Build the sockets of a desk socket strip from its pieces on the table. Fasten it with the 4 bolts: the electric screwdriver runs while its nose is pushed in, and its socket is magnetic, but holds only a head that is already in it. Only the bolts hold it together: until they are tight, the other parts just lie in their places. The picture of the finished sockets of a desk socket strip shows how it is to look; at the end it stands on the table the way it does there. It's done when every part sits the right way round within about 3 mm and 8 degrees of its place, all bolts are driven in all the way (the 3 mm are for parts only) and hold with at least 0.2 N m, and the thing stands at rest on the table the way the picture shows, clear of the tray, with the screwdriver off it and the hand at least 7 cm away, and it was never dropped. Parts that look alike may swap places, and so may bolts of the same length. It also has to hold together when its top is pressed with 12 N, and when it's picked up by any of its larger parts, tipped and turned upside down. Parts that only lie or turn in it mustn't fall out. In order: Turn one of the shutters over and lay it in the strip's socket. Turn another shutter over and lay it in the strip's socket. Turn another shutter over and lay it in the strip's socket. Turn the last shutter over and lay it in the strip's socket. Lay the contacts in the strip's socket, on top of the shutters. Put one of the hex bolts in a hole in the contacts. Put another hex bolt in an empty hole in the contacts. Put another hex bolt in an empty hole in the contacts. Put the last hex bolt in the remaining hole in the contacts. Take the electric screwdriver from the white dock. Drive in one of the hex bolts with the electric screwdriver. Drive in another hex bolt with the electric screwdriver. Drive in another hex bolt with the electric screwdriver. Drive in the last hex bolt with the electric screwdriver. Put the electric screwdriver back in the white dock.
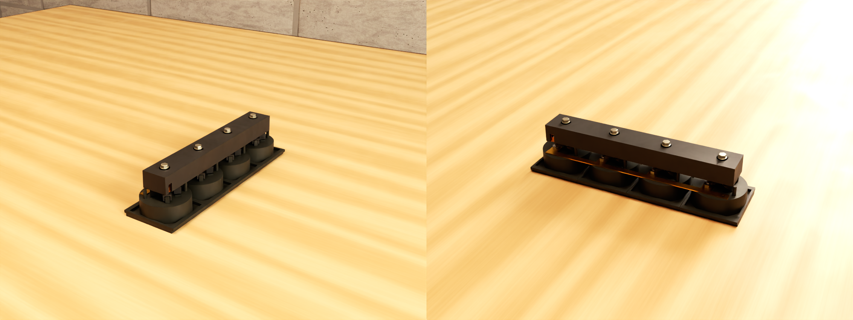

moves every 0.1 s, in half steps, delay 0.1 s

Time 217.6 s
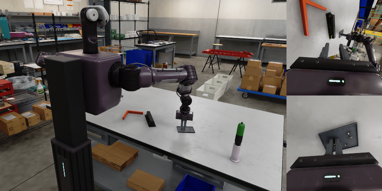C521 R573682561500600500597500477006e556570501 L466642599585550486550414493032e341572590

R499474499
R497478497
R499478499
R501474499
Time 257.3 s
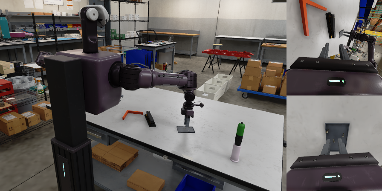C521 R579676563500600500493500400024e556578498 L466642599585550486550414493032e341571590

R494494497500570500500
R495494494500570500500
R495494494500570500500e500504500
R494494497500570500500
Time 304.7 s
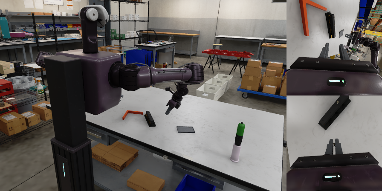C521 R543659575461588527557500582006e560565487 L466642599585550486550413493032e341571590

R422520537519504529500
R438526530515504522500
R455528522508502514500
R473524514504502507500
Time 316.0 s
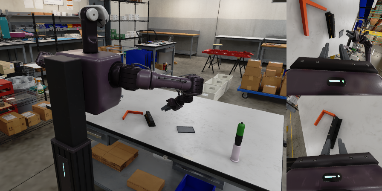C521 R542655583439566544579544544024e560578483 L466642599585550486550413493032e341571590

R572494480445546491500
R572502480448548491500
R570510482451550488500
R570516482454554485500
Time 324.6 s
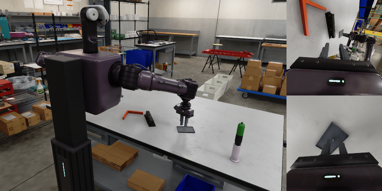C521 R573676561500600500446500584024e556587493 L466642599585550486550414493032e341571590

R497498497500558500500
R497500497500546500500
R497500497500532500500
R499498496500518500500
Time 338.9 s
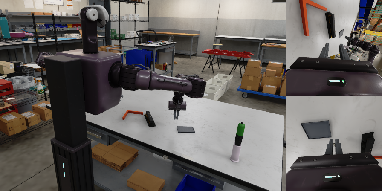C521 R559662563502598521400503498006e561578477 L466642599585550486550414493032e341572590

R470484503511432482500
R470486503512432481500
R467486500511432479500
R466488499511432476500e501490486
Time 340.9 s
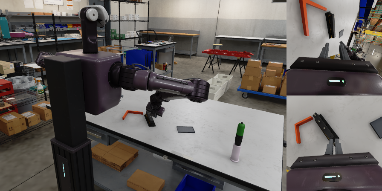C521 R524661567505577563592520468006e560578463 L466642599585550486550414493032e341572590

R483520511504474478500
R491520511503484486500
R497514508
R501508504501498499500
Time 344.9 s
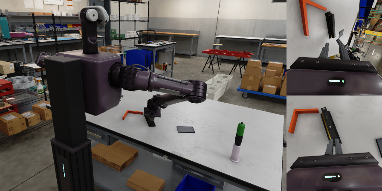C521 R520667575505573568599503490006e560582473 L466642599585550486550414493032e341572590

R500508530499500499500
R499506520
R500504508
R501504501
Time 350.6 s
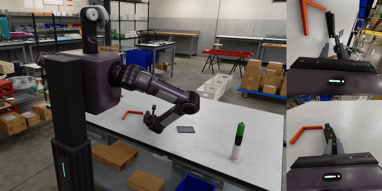C521 R521670580507535594600503491020e555596474 L466642599585550486550413493032e341571590

hold
R499494496
R499488490
R501478483
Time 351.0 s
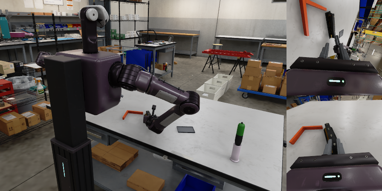C521 R521669579507535593600503491014e556596473 L466642599585550486550413493032e341571590

R500466476
R498464474
R498472480
R498484489
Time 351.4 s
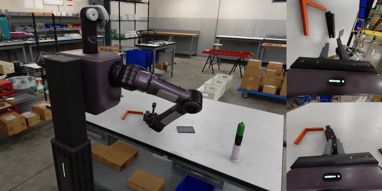C521 R520663575507535593600503491014e557592467 L466642599585550486550413493032e341571590

R499492496
hold
hold
hold
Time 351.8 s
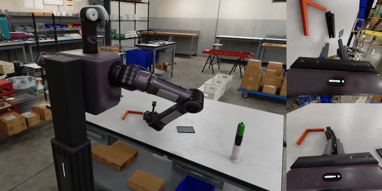C521 R520661574507535593600503491014e557591466 L466642599585550486550413493032e341571590

hold
R499492499e501490507 L499490499
R499480499 L499478499e501482501
R500466497e500468503 L500466497e503470503
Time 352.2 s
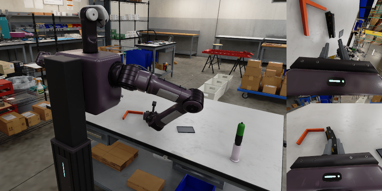C521 R520661574507535593600503491014e557590467 L466641599585550486550414493032e341571590

R500456497e499458501 L500458497e503458503
R500448497e500448503 L499448499e504448504
R499442499e500442503 L499442499e503442503
R499436499e497436503 L499436499e503436503
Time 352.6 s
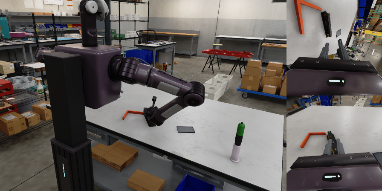C521 R520651574507535594600503491014e558581467 L466632599585550486550413493032e341562590

R500432497e497430503 L500432497e504432502
R499430499e494426503 L500430497e506430503
R499432499e491428502 L500432497e506432503
R500436497e487430501 L500434500e506434503
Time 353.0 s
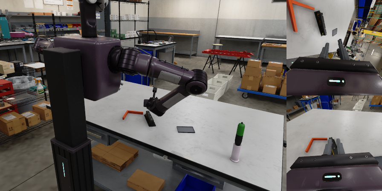C521 R520636574507535594600503491014e559567467 L466617598585550486550413493032e341547590

R500442497e486434499 L499440499e506438503
R499448499e484442501 L499448499e506446503
R499458499e483450502 L500458497e506456503
R499470499e483462502 L499468496e506468503
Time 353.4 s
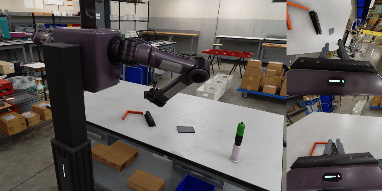C521 R520622574507535593600503491014e560552467 L466603599585550486549413493032e341532590

R499480499e483474502 L497480497
R499492499e484486501 L499492499e506490503
hold
hold
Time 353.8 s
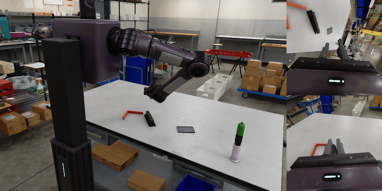C521 R520619574507535593600503491014e558549467 L467599599585550486549413493032e342528590

hold
hold
hold
hold
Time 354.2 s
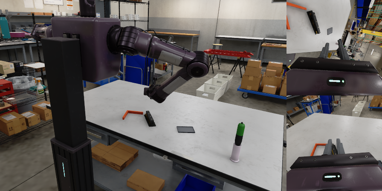C521 R520619574507535593600503491014e558549467 L466600599585550486550413493032e341529590

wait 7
R500498497500500500540
R506498492499500501540
R518498484494500500540e500490467
R535498470487500501540
R554500455483500502540
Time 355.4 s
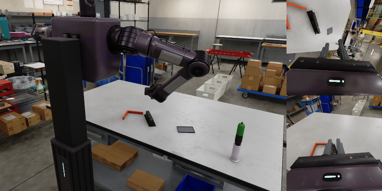C521 R522619572507537593600503491018e558548463 L466600599585550486550413493032e341529590

R569500442479500501528
R579502430474500502500
R582502427473500503500
R584502428472500502500
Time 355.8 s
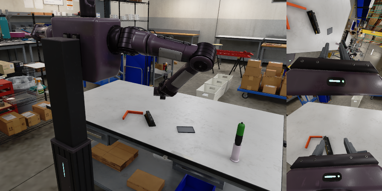C521 R537620560507551586600503491061e556537446 L466600599585550486550413493032e341529590

R582500427472498502500
R585496424472498502500
R588496424472500502500
R589498426473500500500
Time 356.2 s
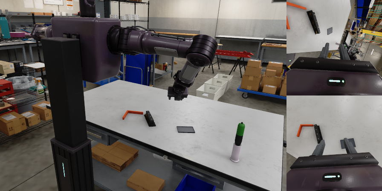C521 R556620544505568573600502491061e549529430 L466600599585550486550413493032e341529590

R588498427473500500500
R585498430472498502500
R584498428472498502500
R584498428472500502500
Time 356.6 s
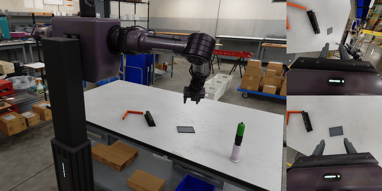C521 R575619528504582558600501491061e546527426 L466600598585550486550413493032e341529590

R584498428472500502500
R584496428472498502500
R584498428470498500500
R583498431470498500500
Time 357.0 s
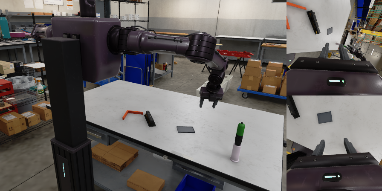C521 R597619510502593537600501491061e550528432 L466600599585550486550414493032e341529590

R585500430472498502500
R585500427473498500500e535502568
R582500427473498500500 Le503498503
R578502428473500500500e535500591
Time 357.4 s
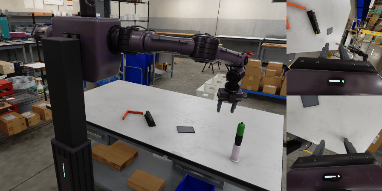C521 R616618494501598518600501491061e556530445 L467599599585550486550413493032e342528590

R566502442476500500500 Le500508500
R553500457480498499500e523502590
R528508471485498498500 Le500506500
R522494482e507498548
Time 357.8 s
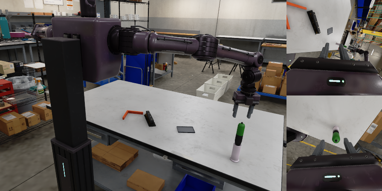C521 R627621483498600504600502491061e560531458 L467600599585550486550414493032e341531590

R507500493
hold
hold
hold
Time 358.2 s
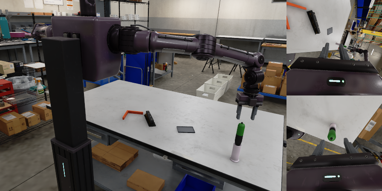C521 R630621481500600500600500492061e561531464 L466600598585550486550414493032e341529590

hold
hold
R496498498
hold
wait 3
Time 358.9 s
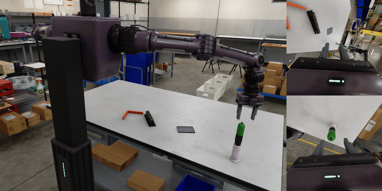C521 R631621481500600500600500492061e561531463 L466600598585550486550414493032e341529590

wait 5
R493504498
R492514500
R489528500500498500500
R486538499
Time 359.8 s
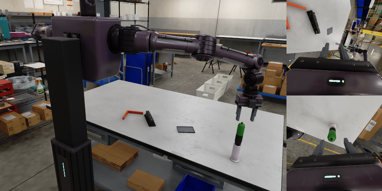C521 R630624481500600500600500492061e561531463 L466600598585550486550414493032e341529590

R487542498
R489544500
R490542501
R493540501
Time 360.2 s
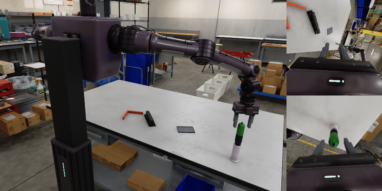C521 R628634481500600500600500493061e561535463 L466600598585550486550414493032e341529590

R497538500
R497534500
R497524500
R496514498
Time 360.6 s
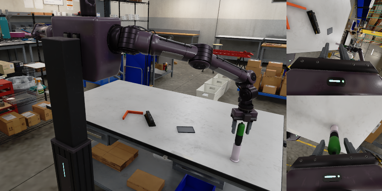C521 R628643481500600500600500493061e560542469 L467600599585550486550414493032e341529590

hold
R496498498
hold
R497496500500500500460
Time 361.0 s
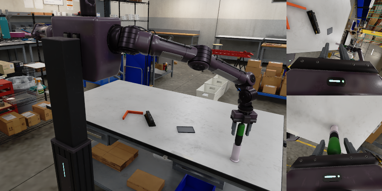C521 R628644481500600500600500492061e560542469 L466600598585550486550414493032e341529590

R497496500500500500460
R494498500499500499460
R494498500
R496496498500500500463
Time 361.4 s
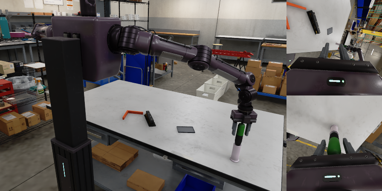C521 R628644481500600500600500493048e560542469 L467600599585550486550414493032e341529590

hold
hold
hold
hold
R496490498
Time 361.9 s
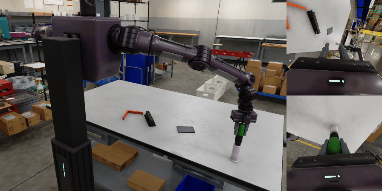C521 R628644481500600500600500493034e560543470 L466600599585550486550414493032e341529590

R496482498
R496466498
R493450498
R494432500
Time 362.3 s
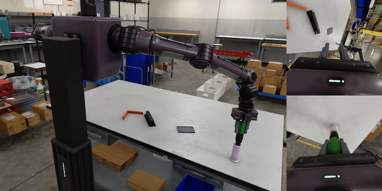C521 R628639481500600499600500493034e560540467 L467600598585550486550414493032e341529590

R496420498
R494416500
R491422502
R493442501
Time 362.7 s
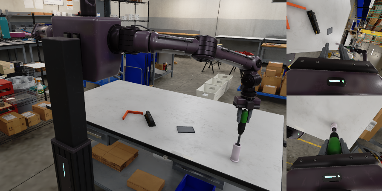C521 R628621481500600500600500493034e560530458 L466600598585550486550414493032e341529590

R494462500
hold
R497492500
hold
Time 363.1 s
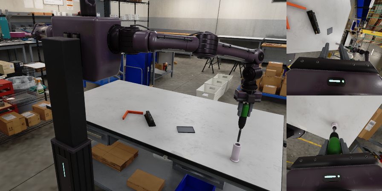C521 R628617481500600500600500493034e560528457 L467600598585550486550414493032e341529590

hold
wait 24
L497500500500500500468
L501508499506502497500
L509518498513504496500
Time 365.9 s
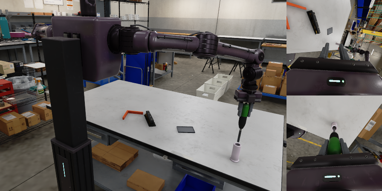C521 R628617481500600500600500493034e560528457 L467600599585550486550413492032e342529590

L521536494523508495500
L533552494534510493500
L543566493543514490500e559538541
L548574493550516489500
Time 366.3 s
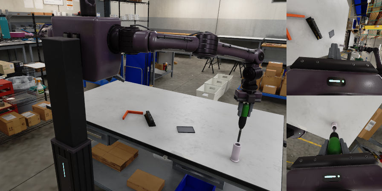C521 R628617481500600500600500493034e560528457 L473610598587549490545415471000e348531596

L548578491554514491500
L548580491556514492500
L548580491556514492500
L550578489557514494500e590564515
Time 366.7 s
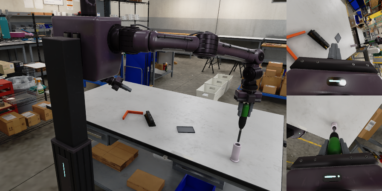C521 R628617481500600500600500493034e560528457 L486630596589545500532436431000e369547604

L551580491555514495500
R494494500 L551580494554512497500
L550580495555512498500
L550576495554512499500
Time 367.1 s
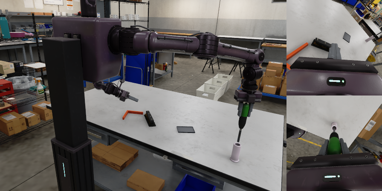C521 R628617481500600500600500493034e560529457 L497645594591542507524465410000e383558604

L547570498547510500500e567570460
L543562499538506500500
L534550501525504501500
L530536503514502501500
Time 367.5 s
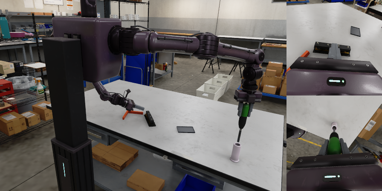C521 R628617481500600500600500493034e560529456 L508660594591538514517496401000e398572596

L520524504
L510514502
L501504501
L499500499
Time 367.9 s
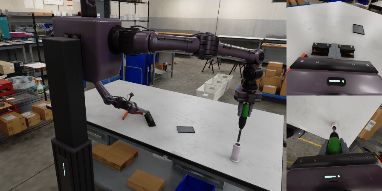C521 R628617481500600500600500493034e560529456 L512665594591538515516500401000e405578591

hold
hold
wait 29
L503502500501500499500
L511504500
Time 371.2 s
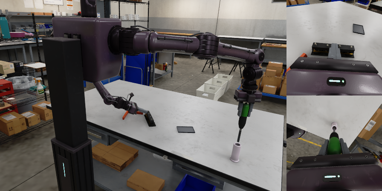C521 R628617481500600500600500493034e560529456 L512665594591538515516500401000e405578591

L520508501
L525510504
L522512504
L515512502
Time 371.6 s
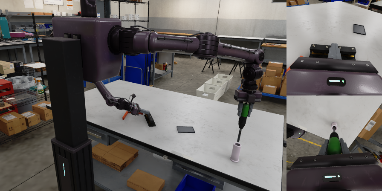C521 R628617481500600500600500493034e560529456 L517668595591538515516500401000e409580587

L506512500
L500510500
L497508500
L496510498
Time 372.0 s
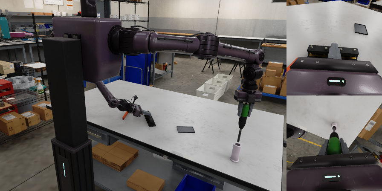C521 R628616481500600500600500493034e560529456 L520670595592537515516500401000e412583583

L493512498
L493514498
hold
hold
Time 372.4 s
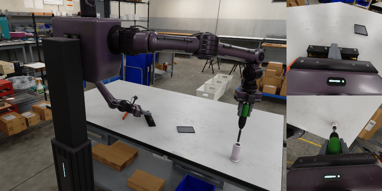C521 R627616481500600500600500493034e560529457 L520670595592536515516500401000e413584582

hold
hold
hold
hold
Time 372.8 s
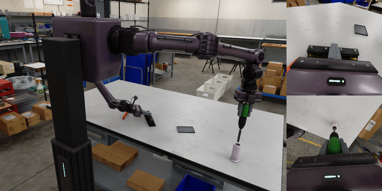C521 R627617481500600500600500493034e560529457 L520670595592535515516500401000e413584582

hold
hold
hold
hold
